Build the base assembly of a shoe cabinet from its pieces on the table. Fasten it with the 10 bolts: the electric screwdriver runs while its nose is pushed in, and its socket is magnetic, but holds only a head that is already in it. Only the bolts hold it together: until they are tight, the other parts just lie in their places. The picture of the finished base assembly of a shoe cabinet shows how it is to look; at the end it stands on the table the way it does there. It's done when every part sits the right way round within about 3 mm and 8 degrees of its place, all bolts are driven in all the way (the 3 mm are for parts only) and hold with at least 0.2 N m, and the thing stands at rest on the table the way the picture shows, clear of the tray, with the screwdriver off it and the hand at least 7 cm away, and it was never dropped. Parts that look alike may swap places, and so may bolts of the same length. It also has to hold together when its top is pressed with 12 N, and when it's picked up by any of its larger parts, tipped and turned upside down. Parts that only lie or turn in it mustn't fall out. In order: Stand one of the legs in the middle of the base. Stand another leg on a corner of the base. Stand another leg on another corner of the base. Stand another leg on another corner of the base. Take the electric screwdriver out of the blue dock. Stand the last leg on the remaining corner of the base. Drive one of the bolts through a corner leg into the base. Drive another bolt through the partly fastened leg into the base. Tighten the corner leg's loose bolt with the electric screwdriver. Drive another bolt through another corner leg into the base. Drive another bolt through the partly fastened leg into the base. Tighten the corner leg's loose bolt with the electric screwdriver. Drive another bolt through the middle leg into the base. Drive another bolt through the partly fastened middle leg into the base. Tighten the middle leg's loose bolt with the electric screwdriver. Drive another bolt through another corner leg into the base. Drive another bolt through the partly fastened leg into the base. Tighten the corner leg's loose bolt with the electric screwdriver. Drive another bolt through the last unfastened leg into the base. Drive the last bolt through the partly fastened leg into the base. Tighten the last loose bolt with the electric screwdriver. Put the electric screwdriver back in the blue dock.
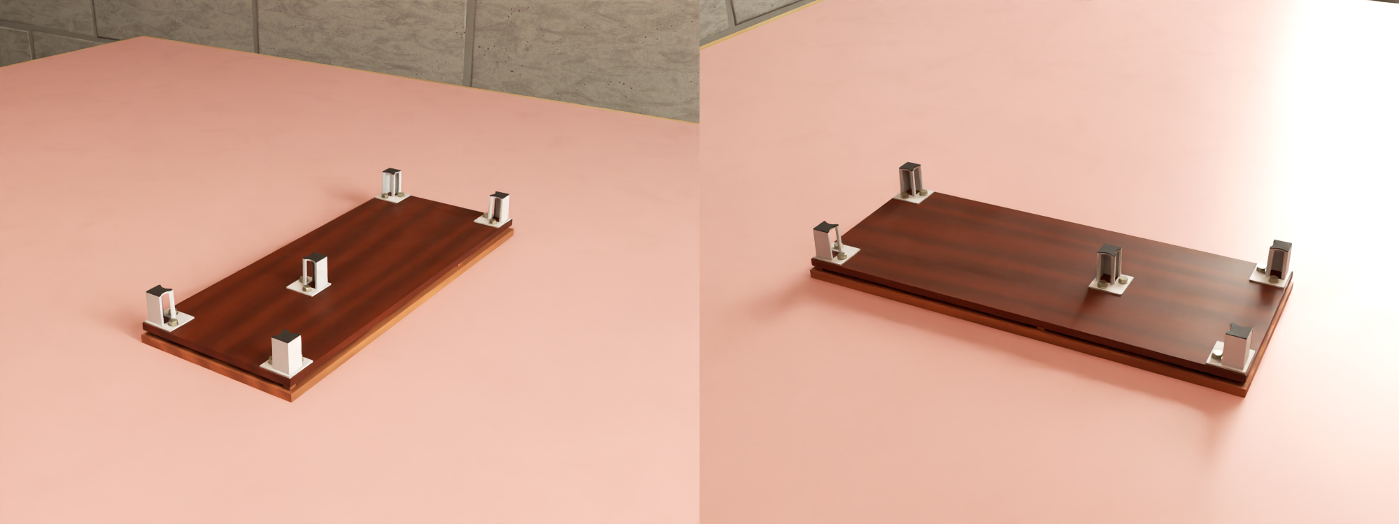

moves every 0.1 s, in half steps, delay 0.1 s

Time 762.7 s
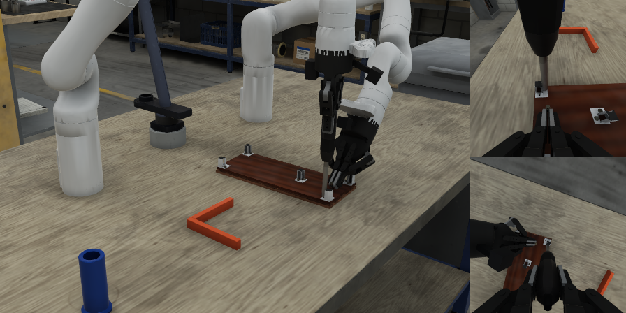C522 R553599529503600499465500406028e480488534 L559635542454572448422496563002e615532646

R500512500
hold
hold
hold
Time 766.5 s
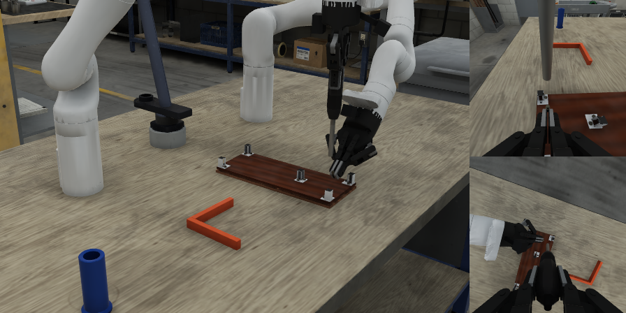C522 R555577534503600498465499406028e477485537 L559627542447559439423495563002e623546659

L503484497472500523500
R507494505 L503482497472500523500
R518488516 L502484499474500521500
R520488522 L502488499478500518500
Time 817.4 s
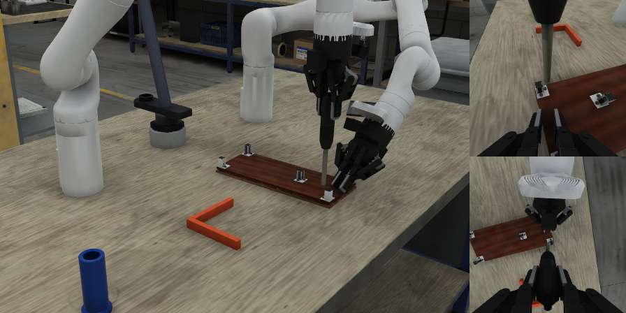C522 R553592530504600502562499422028e476487528 L562635540442572461441496580016e619545643

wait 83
R497496500 L500500500
R495490497 L498494501
R488480489 L502480506
R475472476 L509462511
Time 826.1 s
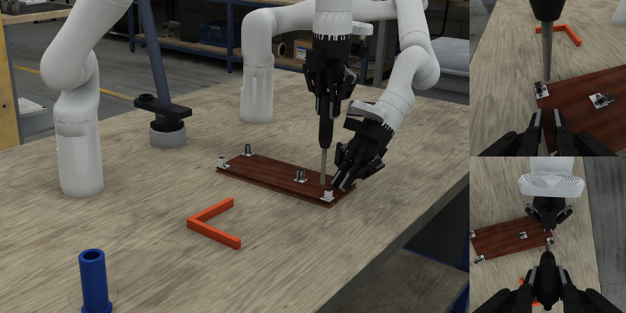C522 R552591529504600502562499422028e475486527 L562633541442572461441496580016e619544644

R457468463 L520444522502500499540
R442466447 L522432534
R431464437 L530424543
R425466430 L540426553
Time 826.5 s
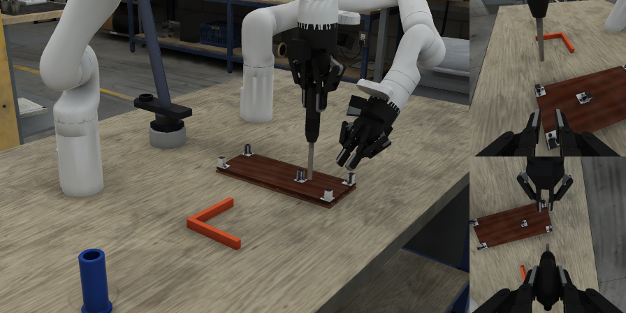C522 R540584519504600502562499422028e463479525 L567620548443573462440496580044e618534652

R422470429 L542426558
R424472428 L545430562
R422474429 L543436560
R422476429 L540446553
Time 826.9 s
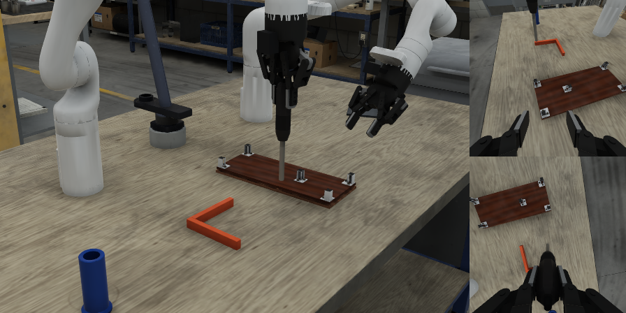C522 R524578504504600502562499422028e449474524 L576605560443573461440496580056e617526667

R421478428 L530462543
R421478428 L518474529
R420480426 L510488515
R420482426
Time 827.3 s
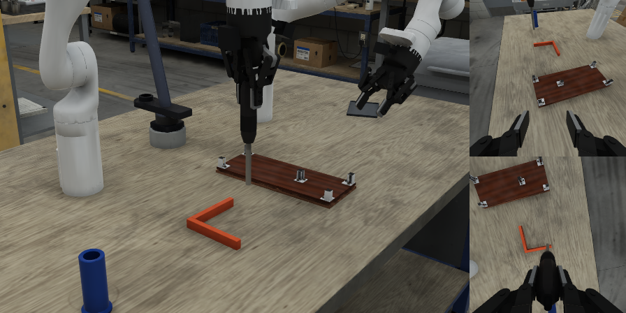C522 R507574488504600502562499422028e438471524 L581599567443572461440496580056e616523674

R421484428 L500500500
R420486426
R418486425 L500500500
R418488425
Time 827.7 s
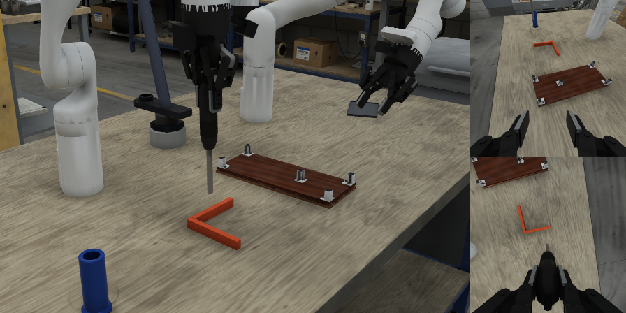C522 R490571472504600502562499422028e431470524 L581599567442572462441495580056e616523674

R421488425
R422492426
R421494428
R421494428
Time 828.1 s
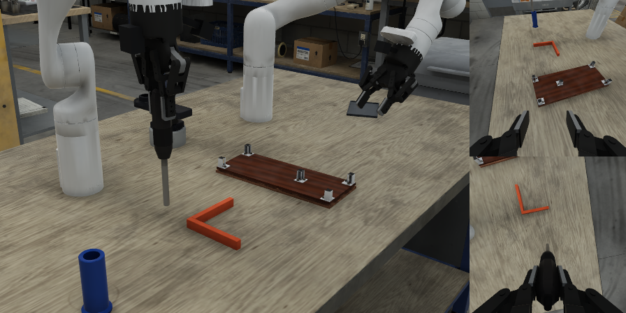C522 R473569457504600502562499422028e427471521 L581599567442572462441495580056e616523674

R421496428500500503500
R424500428
R431506437
R444510450
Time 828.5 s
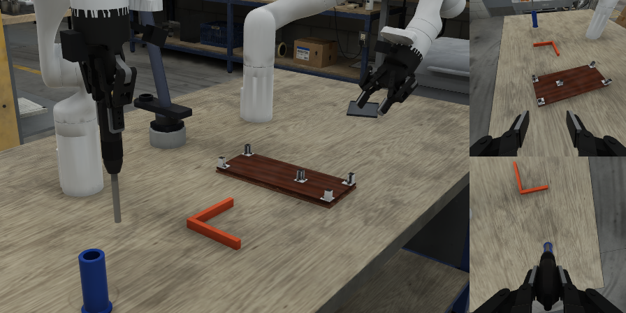C522 R457569442503600502562500422028e425473514 L581599567442572462441495580056e616523674

R462516466
R479520481
R492520493
R499514498
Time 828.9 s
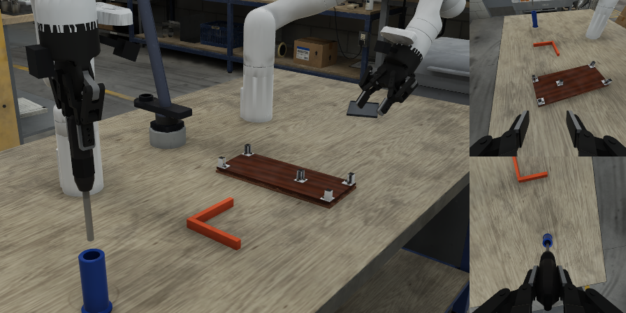C522 R451573437503600502562500422028e424474510 L581599567442572462441495580056e616523674

R500506500
hold
R500498500
hold
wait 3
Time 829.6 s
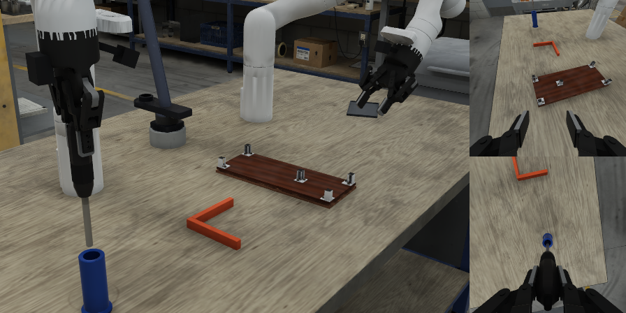C522 R451574437503600502562500422028e424474510 L581599567442572462441495580056e616523674

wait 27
R500502500
R501508502
R501516502
R501524502
R501536502
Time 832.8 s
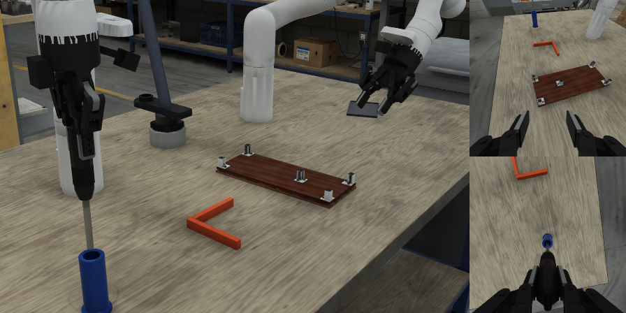C522 R451577437503600502562500422028e424474509 L581599567442572462441495580056e616523674

R500546500
R498560501
R500568500
R500568500
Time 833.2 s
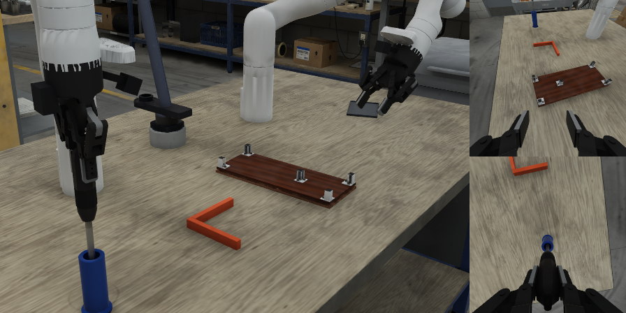C522 R451588437503600502562500422028e425476505 L581599567443572462441495580056e616523674

R500560500
R498544501
R500530500
R500516500
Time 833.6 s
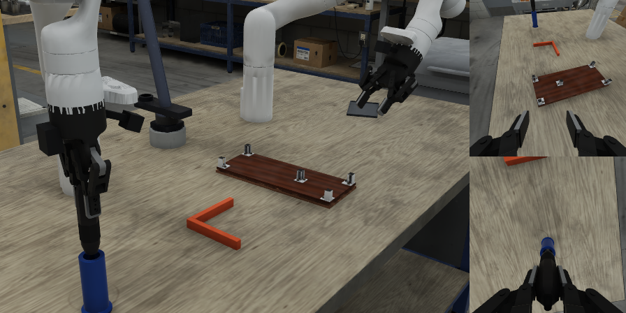C522 R451600437503600502562500422028e426478501 L581599567443572462441495580056e616523674

R500510500
R500504500
hold
hold
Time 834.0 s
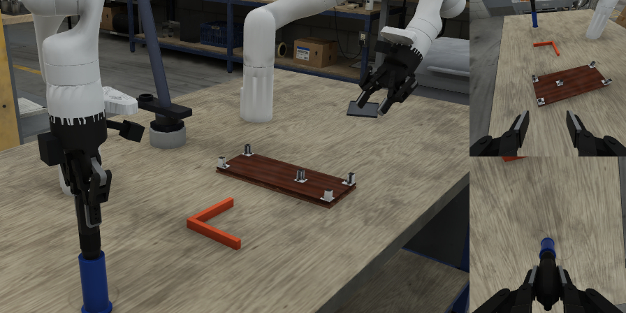C522 R451602437502600501562500422028e426478500 L581599567442572462441495580056e616523674

hold
hold
hold
R500500500502500499528
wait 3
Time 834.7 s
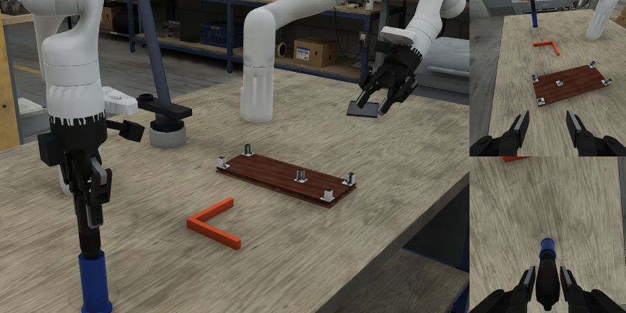C522 R451602437503600502562500422057e426478500 L581599567442572462441495580056e616523674

hold
hold
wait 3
R500496500
R500486500
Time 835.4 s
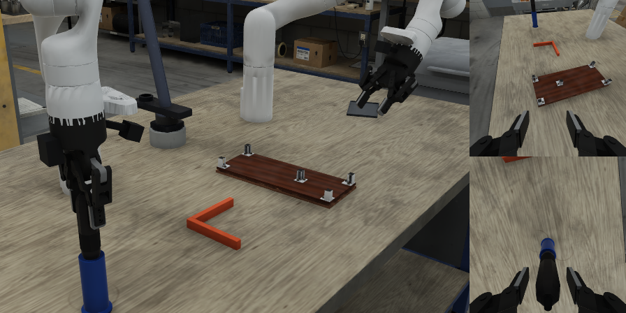C522 R451602437503600502562500422056e426479500 L581599567442572462441495580056e616523674

R500472500
R500452500
R500432500
R500420500
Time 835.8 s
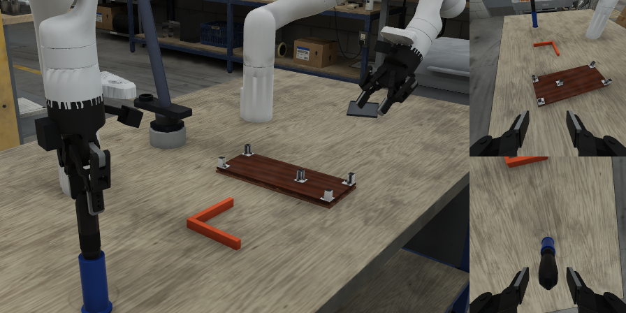C522 R451592437503600502562499422056e425476504 L581599567442572462441495580056e616523674

R500422500
R500434500
R500454500
R501476502
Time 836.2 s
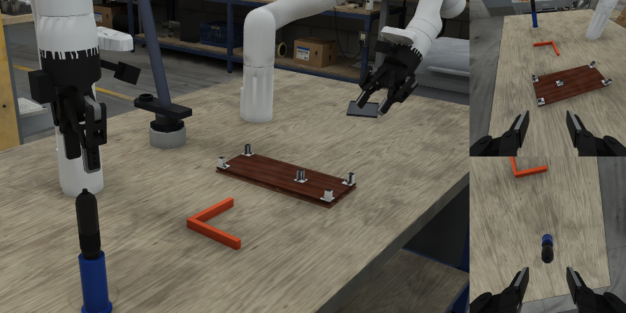C522 R451578437503600501562499422056e424474509 L581599567442572462441495580056e616523674

hold
R500498500
hold
hold
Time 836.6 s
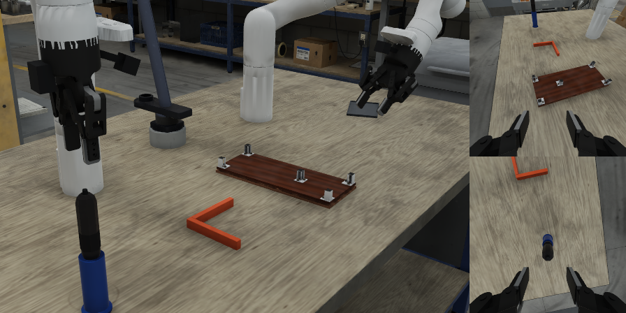C522 R451577437503600502562500422056e424474509 L581599567442572462441495580056e616523674

hold
hold
hold
hold
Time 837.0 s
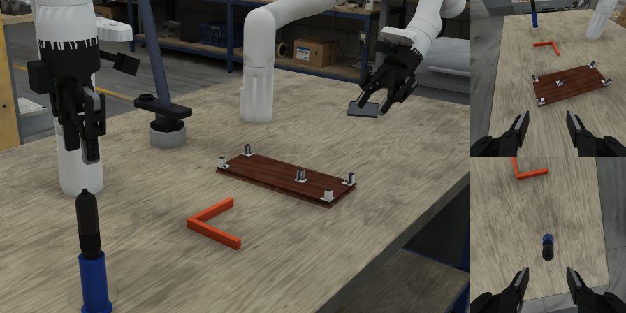C522 R451577437503600502562500422056e424474509 L581599567442572462441495580056e616523674

hold
hold
hold
hold
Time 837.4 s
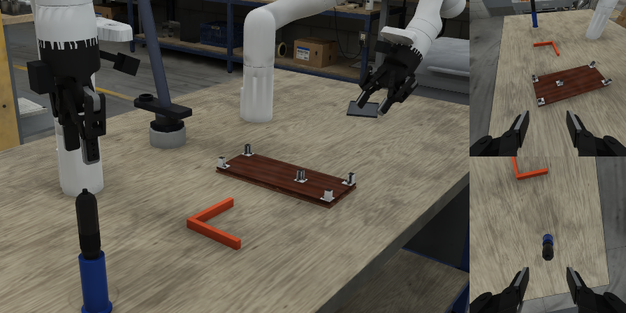C522 R451577437503600502562500422056e424474509 L581599567442572462441495580056e616523674

done
